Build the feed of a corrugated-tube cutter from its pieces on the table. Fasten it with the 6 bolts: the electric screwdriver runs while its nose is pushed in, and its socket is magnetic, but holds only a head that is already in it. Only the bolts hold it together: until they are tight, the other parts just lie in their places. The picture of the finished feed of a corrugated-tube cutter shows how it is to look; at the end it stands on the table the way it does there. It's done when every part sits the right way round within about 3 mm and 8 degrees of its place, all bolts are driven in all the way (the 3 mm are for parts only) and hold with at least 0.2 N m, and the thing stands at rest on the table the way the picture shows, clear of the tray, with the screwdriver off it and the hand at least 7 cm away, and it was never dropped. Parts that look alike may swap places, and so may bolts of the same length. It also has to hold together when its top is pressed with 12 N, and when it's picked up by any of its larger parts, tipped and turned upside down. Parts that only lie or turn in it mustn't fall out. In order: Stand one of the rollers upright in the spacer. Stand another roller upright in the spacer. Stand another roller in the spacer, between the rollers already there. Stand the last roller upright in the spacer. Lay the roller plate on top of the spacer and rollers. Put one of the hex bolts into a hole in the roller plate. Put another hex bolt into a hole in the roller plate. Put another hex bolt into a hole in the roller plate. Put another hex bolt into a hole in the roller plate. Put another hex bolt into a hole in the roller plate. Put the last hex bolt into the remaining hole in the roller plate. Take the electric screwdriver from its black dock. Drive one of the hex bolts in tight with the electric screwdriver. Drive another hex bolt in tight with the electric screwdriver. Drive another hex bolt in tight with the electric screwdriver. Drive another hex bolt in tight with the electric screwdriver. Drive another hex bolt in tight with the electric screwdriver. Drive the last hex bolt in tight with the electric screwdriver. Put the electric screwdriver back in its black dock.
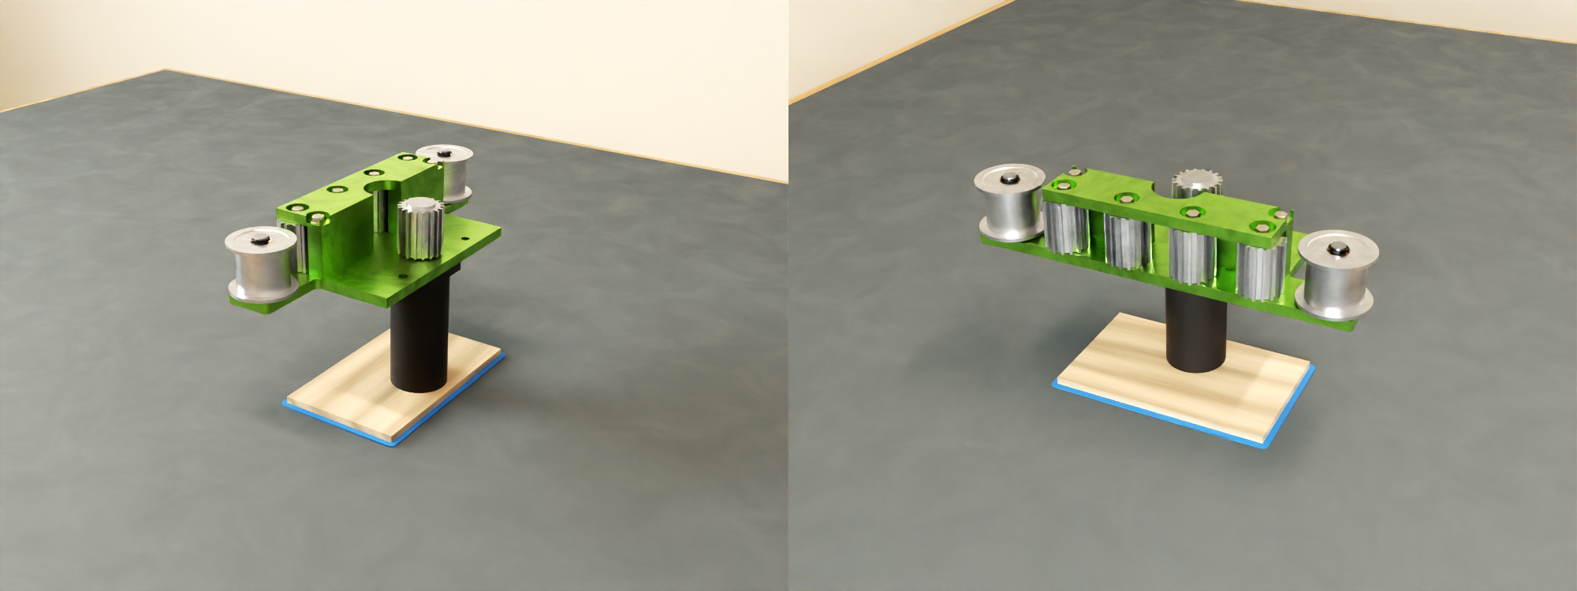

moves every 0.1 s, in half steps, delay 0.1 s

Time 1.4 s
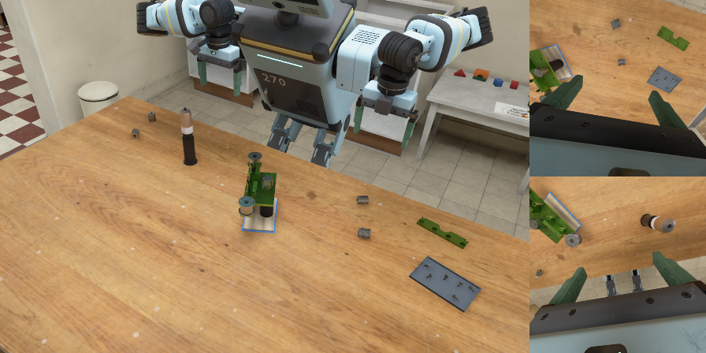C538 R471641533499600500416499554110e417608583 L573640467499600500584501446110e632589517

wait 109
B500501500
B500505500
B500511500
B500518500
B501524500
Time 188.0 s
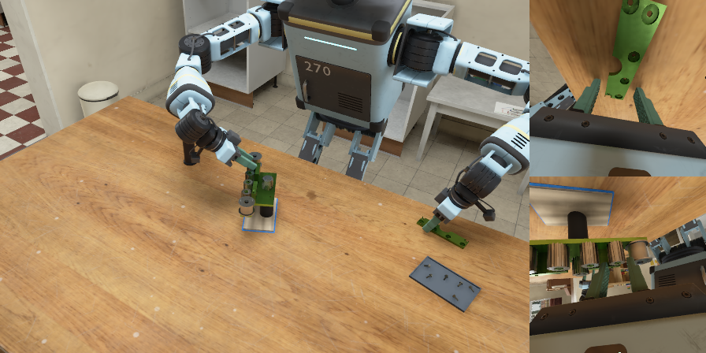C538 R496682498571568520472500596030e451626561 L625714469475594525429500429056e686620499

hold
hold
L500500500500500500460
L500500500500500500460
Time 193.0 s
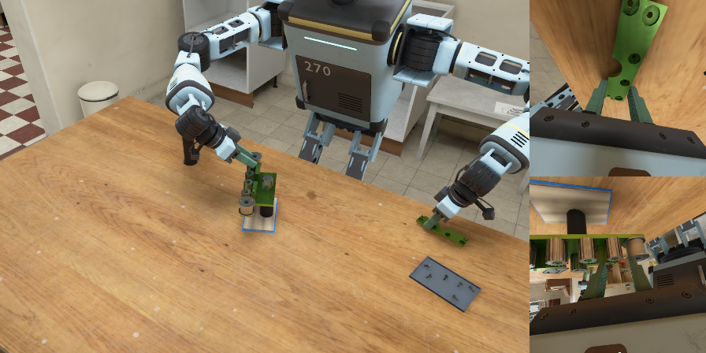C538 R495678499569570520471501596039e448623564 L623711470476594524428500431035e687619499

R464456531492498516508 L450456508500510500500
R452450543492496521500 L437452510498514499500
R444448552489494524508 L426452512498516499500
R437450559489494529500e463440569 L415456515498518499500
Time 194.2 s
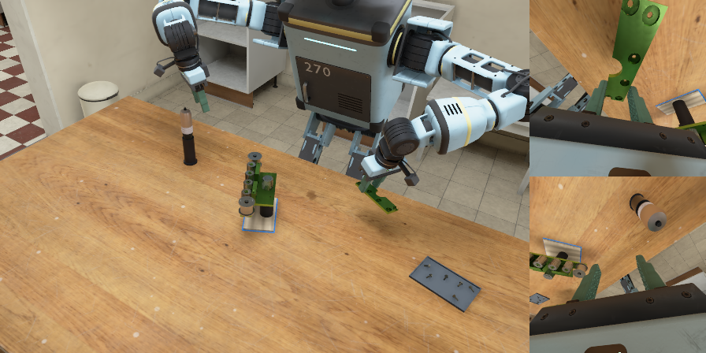C538 R454655537515599504457503590059e431601612 L571685478488595529408500462035e649610470

R451514544495494518500 L405472516500520500500
R463514533496496514500 L403474515500518500500
R474514522498498511500 L402476516500518500500
R487514513498498506500 L399478517500518500500
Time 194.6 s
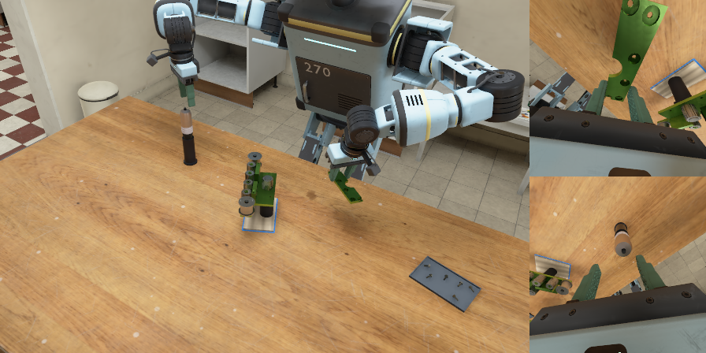C538 R444657545502600501454500589059e431602622 L550679482493595531403501475035e626608465

R496512507 L399480517502518501500
L404482517502518501500
L404484517501518503500e398496516
L402486516501518503500
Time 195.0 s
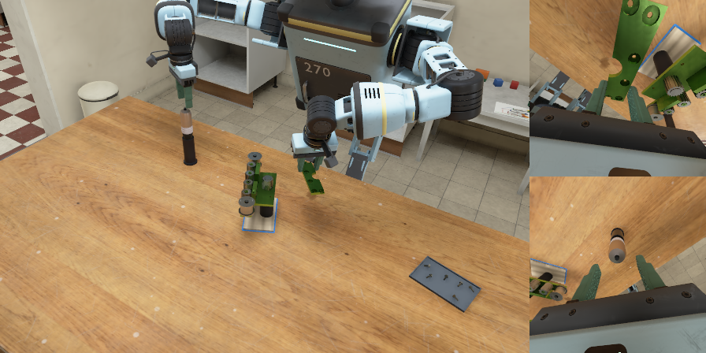C538 R443659547500600500454500589059e431603623 L529675486498594533401501489035e603608466

L402492516502518501500
R500504500502500501500 L408506518500518500500
L415506515499516502500
L431512511500512500500
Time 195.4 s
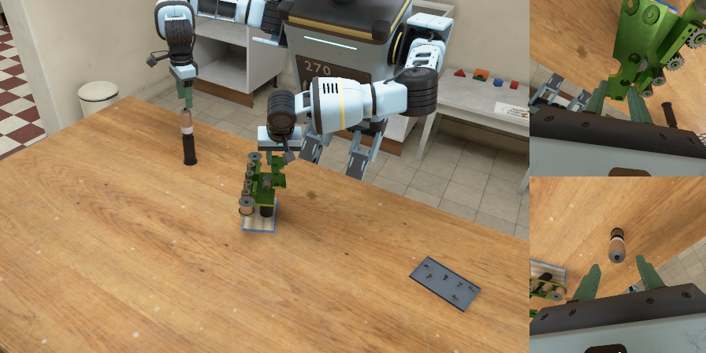C538 R442659547499600501454499589059e431602622 L508674489502594534400501503035e581610474

L446514506502510501500
L463514503502508501500
L476512501
L488510500
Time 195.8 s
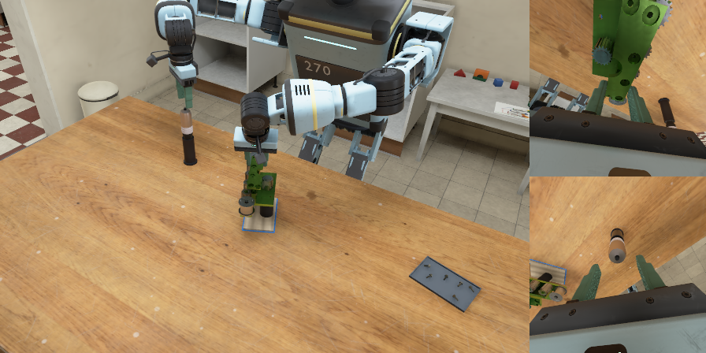C538 R443659547499600501454499589059e431602622 L497677491504594535401500510035e571614480

L497508498
L498504499499500502500
hold
hold
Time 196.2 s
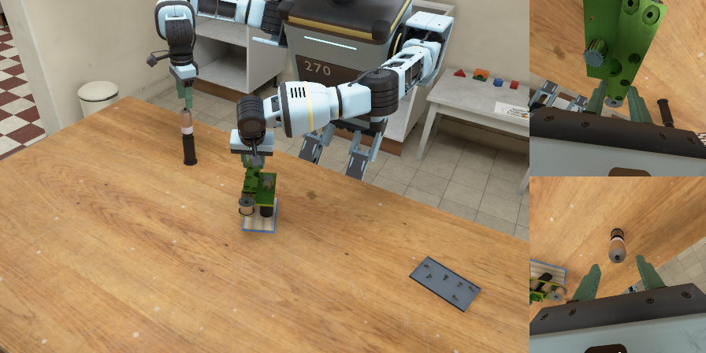C538 R443659547499600501454499589059e431602622 L496679491503594535401500510035e570615480

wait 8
L499502502
L498506503
L498506503
L499506502
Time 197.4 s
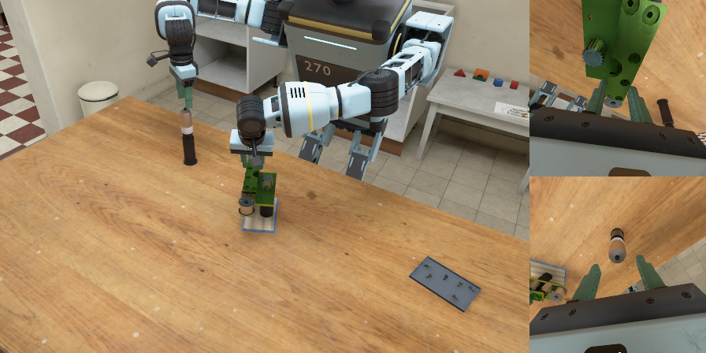C538 R443659547499600501454499589059e431602622 L496679491503594535401500510035e570615480

L500506500
L500506500
L500504500
L500504500
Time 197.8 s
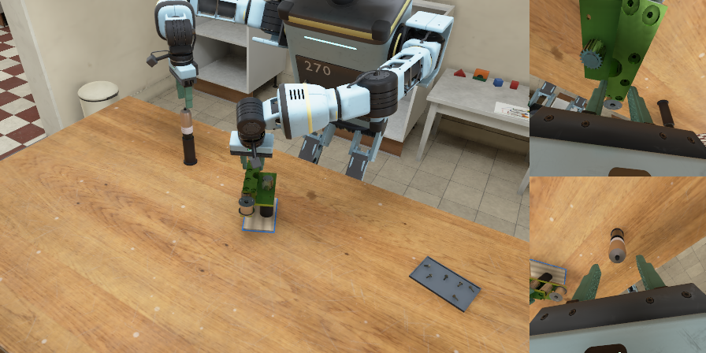C538 R443659547499600501454499589059e431602622 L496680491503594534401500510035e570616480

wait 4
L500502500500500500515
L500502500500500500510
hold
hold
hold
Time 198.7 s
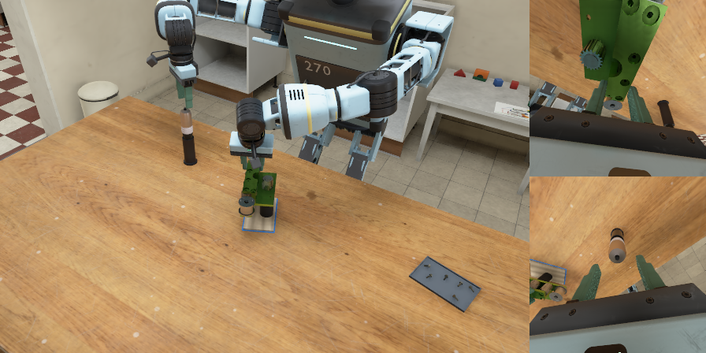C538 R443659547499600501454499589059e431602622 L496681491504594534401500510039e570616480

hold
hold
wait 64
L501496498
L504490498500500500504
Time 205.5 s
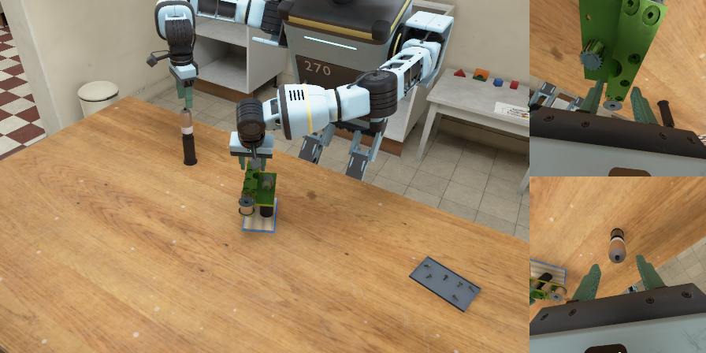C538 R443659547499600501454499589059e431602622 L496681491503594534401500510045e570616480

L513484494
L525480487497500501504
L538478477
L551480468496500500509
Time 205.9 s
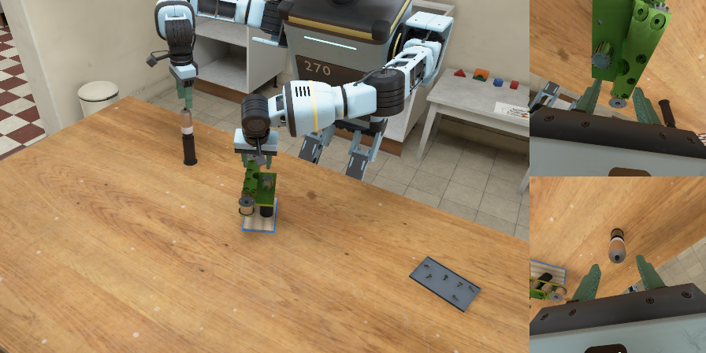C538 R443659547499600501454499589059e431602622 L501677488503594533401500510053e575613477

L563480460496500500500
L574482454494500501513
L584488449493498500500
L587492444493498500512
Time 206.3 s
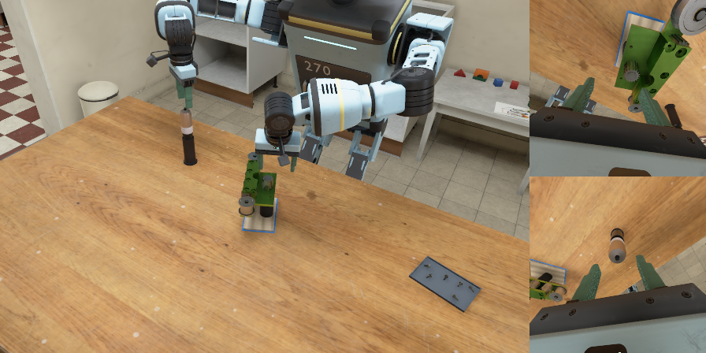C538 R443659547499600501454499589059e431602622 L517673479502596528400500510075e592608469

L590498443494500498500e583482477
L591502442494500498508
L593506443494500498500
L593506443493498500504
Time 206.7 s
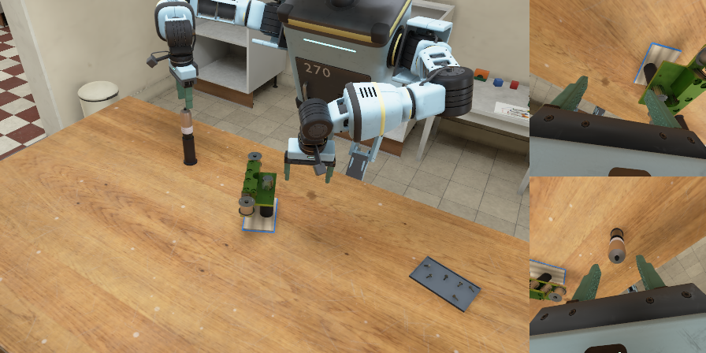C538 R443659547499600501454499589059e431603622 L537673466502597524400500509095e611606465

L595512444493498500500
L595510444493500500500
L595510444491500499500e578498507
L595514444491498499500
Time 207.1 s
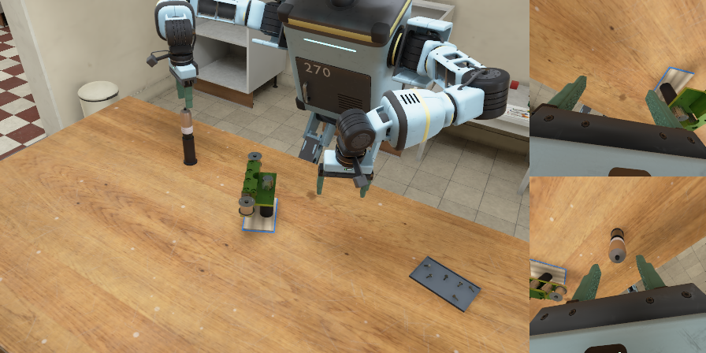C538 R443659547499600501454499589059e431603622 L555675455502598519400500508099e625607465

L591516442493498500500
L590522443494498498504
L588518442493498500500
L587520444493500500500e556506516
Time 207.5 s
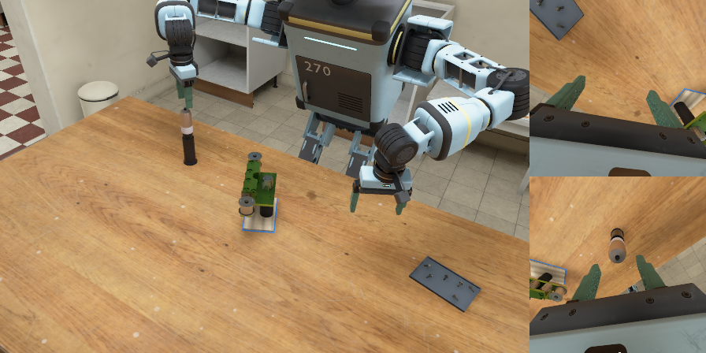C538 R443659547499600501454499589059e431602622 L577679441501599513400500507103e644609469

L589524445493500500497
L591526446493498500500
L589526445491498499500
L586532446491498499500
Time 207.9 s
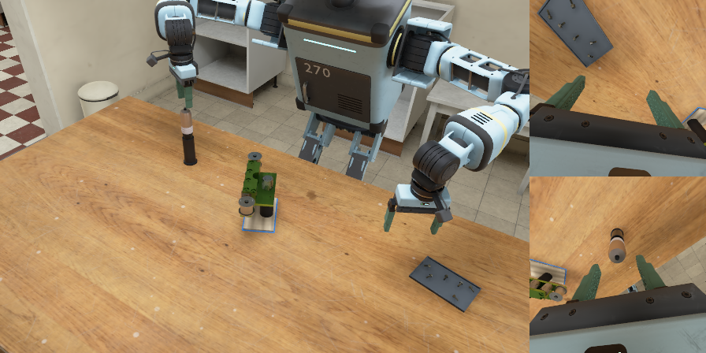C538 R443659547499600501454499589059e431603622 L597685430501600507400500506103e655612473

L580534449493498500500e525510513
L572534453493500500500
L562532459493500500500
L553538469
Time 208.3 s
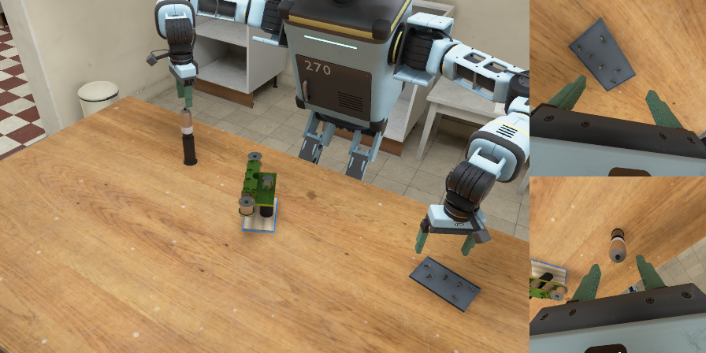C538 R443660547499600501454499589059e431602622 L613692419501600503400500506100e660614475

L536528477496498500500
L524526484
L513520491497500501500
L504512498
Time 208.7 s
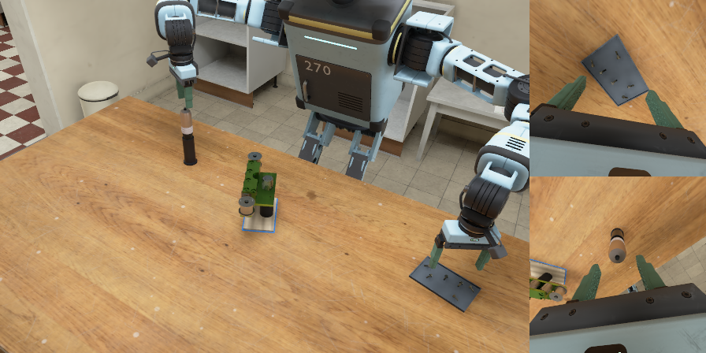C538 R443659547499600501454499589059e431602622 L618698416500600500400500505100e660617475

L502506501
hold
hold
hold
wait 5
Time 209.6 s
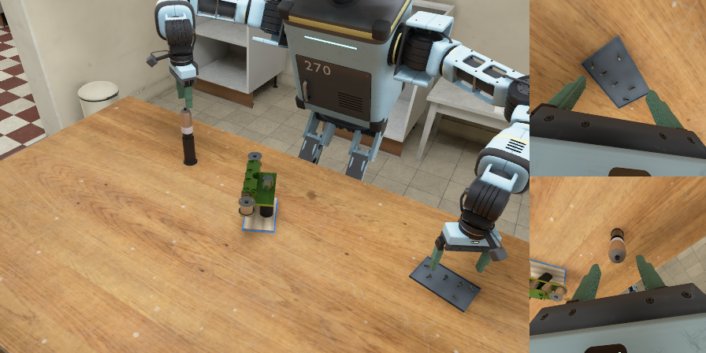C538 R443659547499600501454499589059e431602622 L619699416500600500400500505100e660617475

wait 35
L500500500500502500503
L498502499500508500500
L499502497500518500485
L499502497500528500500
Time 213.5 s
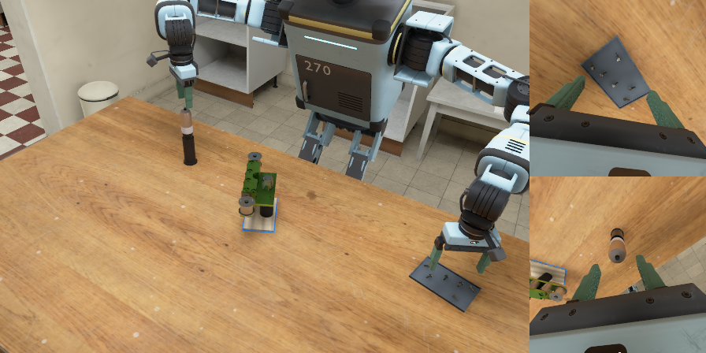C538 R443659547499600501454499589059e431602622 L619699415500600500401500512095e660617475

L499504497500538500477
L499506494500548500500
L500506493500558500476
L498508492500566500500e490498494
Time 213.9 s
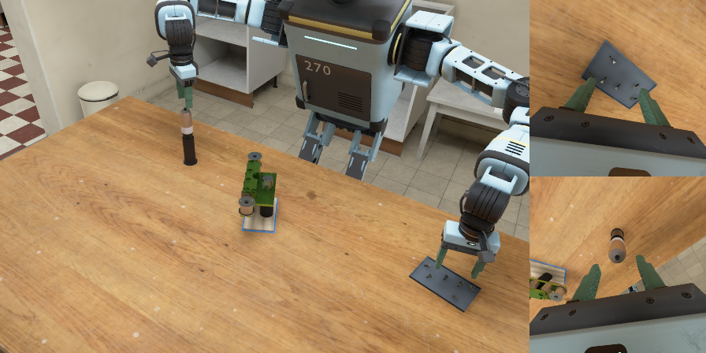C538 R443659547499600501454499589059e431602622 L618700414500600500411500545058e659618475

L498508492500572500476
L498506492500574500500
L499506490500572500489
L501508491500572500500
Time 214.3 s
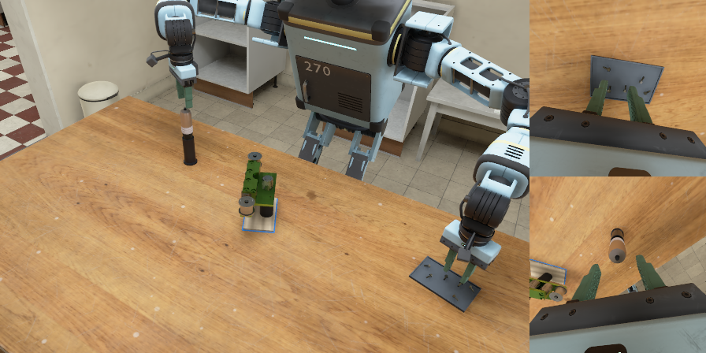C538 R443659547499600501454499589059e431602622 L618702413500600500447500585025e657619474

L500508493500572500500
L498506492500572500500
L500508493500574500500
L501508491500574500500
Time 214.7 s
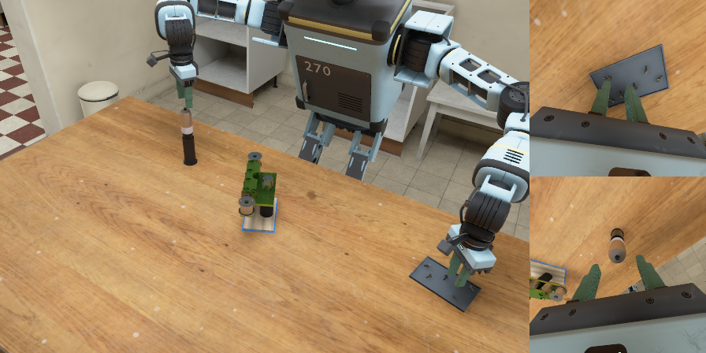C538 R443659547499600501454499589059e431602622 L618703411500600500499500600025e655620473

L501508491500572500503e489500495
L500508493500568500500
L499508494500564500500
L500510496500560500496
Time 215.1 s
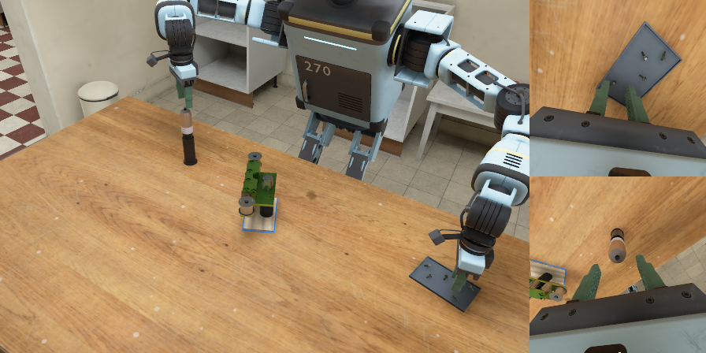C538 R443659547499600501454499589059e431602622 L618705409500600500549500587028e653621472

L499508494500554500500
L498508496500546500500
L498510499500538500500
L500510500500530500500
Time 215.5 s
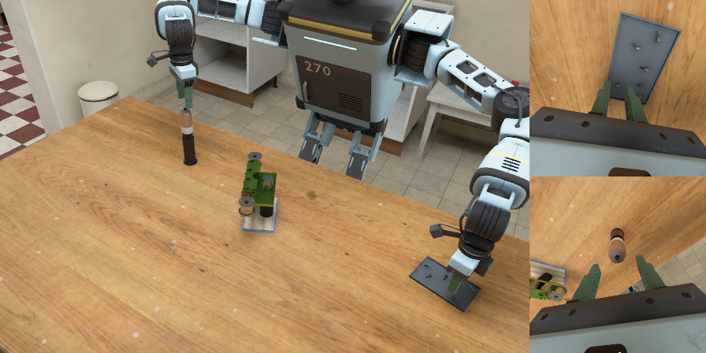C538 R443659547499600501454499589059e431602622 L618707409500600501576500565024e652623471

L500510500500522500500
L500510500500516500500
L501510498500510500500
L501508498
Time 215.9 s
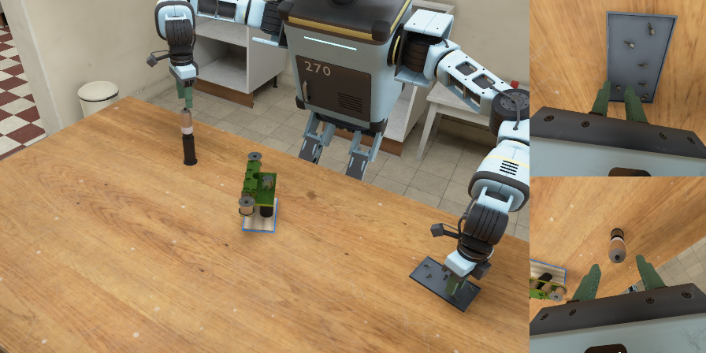C538 R443659547499600501454499589059e431602622 L618709409500600501584500554024e651624471

L500506500500502500500
hold
hold
L498500499
hold
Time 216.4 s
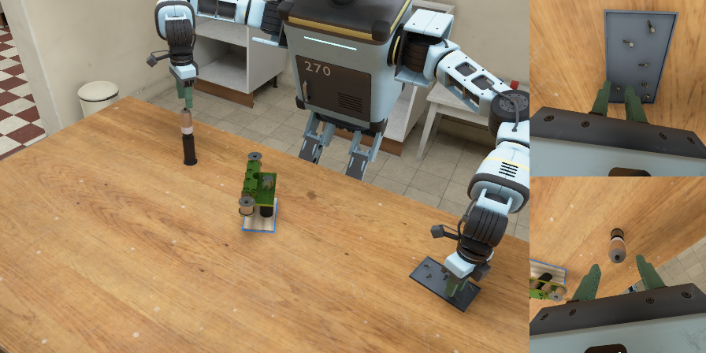C538 R443659547499600501454499589059e431602622 L618710409500600501585500553024e651624471

hold
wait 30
L500502500500500500494
L502504501
L504508500498500499494
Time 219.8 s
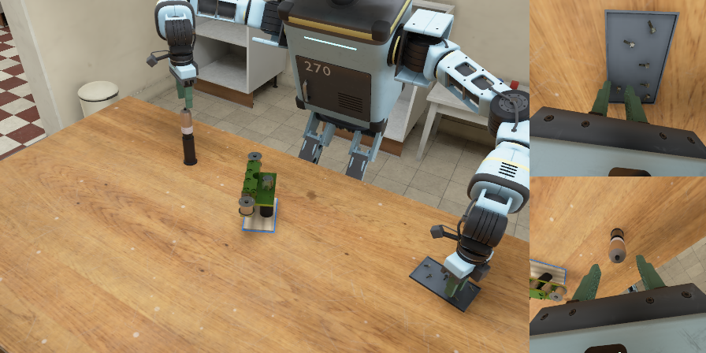C538 R443659547499600501454499589059e431602622 L618710409500600501585500553018e650625471

L504514500
L503516502
L503516502
L502514501
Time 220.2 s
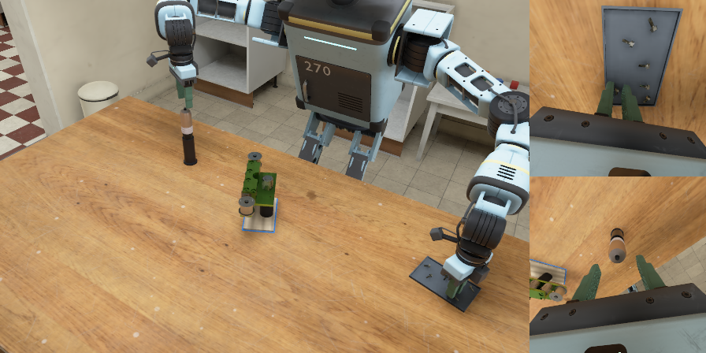C538 R443659547499600501454499589059e431602622 L619713409500600500585500553014e650626471

L500510500
L500506500
hold
hold
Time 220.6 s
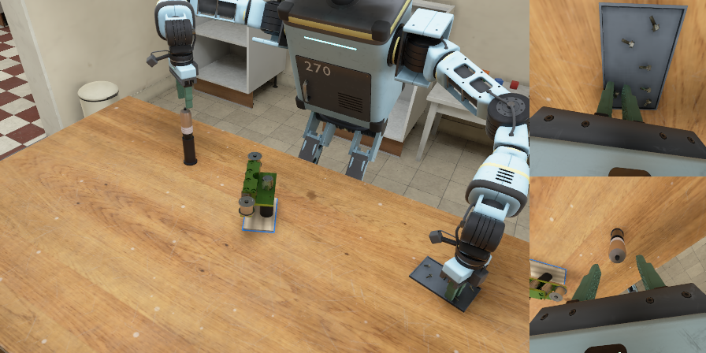C538 R443659547499600501454499589059e431602622 L619715409500600500585500553014e650627471

L500500500500500500486
hold
hold
hold
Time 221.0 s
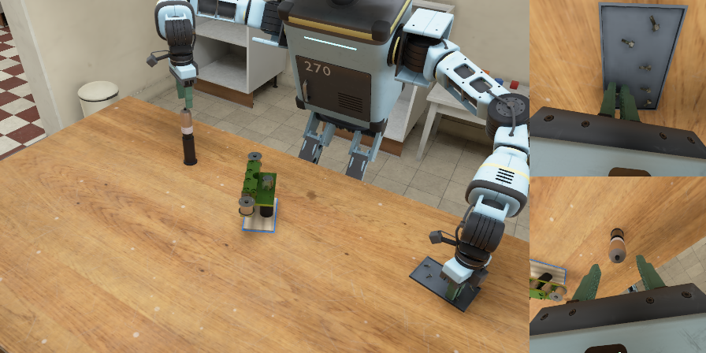C538 R443659547499600501454499589059e431602622 L619715409500600500585500553008e650627471

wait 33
L500498500
L499492502
L492484505503500502500
L483478508504500505500
L470470514506500506500
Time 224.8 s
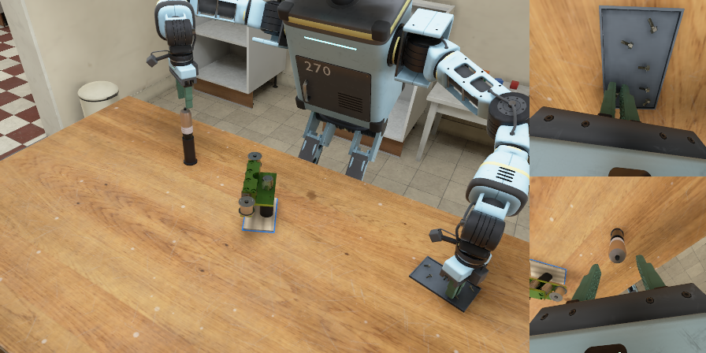C538 R443659547499600501454499589059e431602622 L618713410499600501585500553008e651625471

L457462523509498508500
L446458530512498510500e496478495
L433456535514498511500
L420454544519498512500
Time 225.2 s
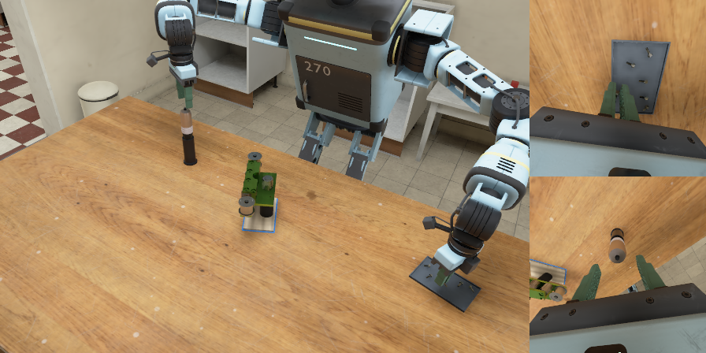C538 R443659547499600501454499589059e431603622 L608705415493599508584502554008e650621471

L412454549519498515500
L410458549519498515500
L408460548519498515500
L407462550519498515500
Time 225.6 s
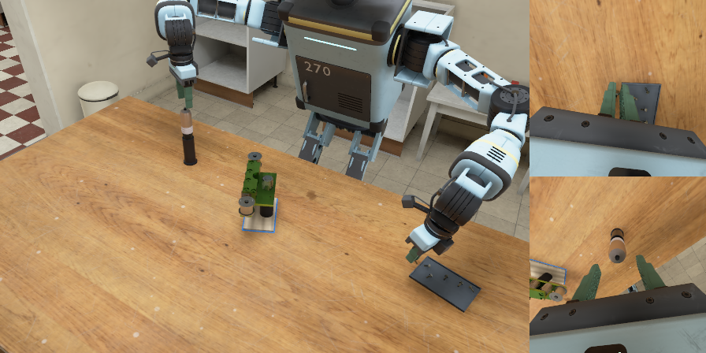C538 R443659547499600501454499589059e431602622 L589695425483596521583503556008e646620469

L408466553519498515500e470494491
L408466553519498515500
L406466552519496515500
L405468553519498515500
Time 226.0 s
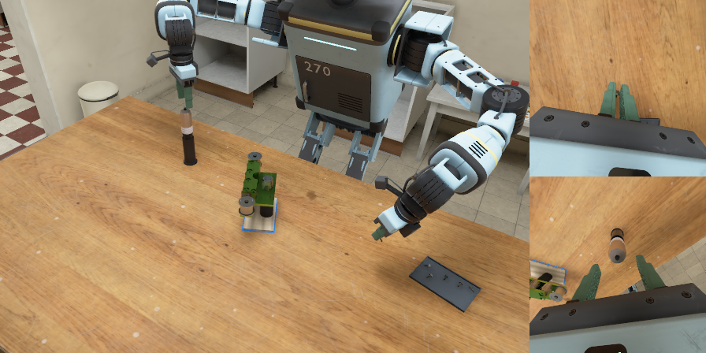C538 R443659547499600501454499589059e431602622 L568687436472590534582503558008e639620467

L405470553519498515500
L408472553519498515500
L409474554519498515500e457506494
L409474554519498515500
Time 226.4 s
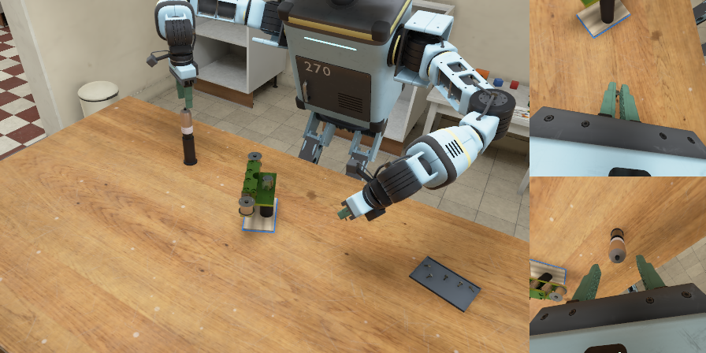C538 R443659547499600501454499589059e431602622 L550681447464582545580503559008e632621466

L405474553519498515500
L406478552520498513500
L405478549520498513500
L405478549519498515500e439514504
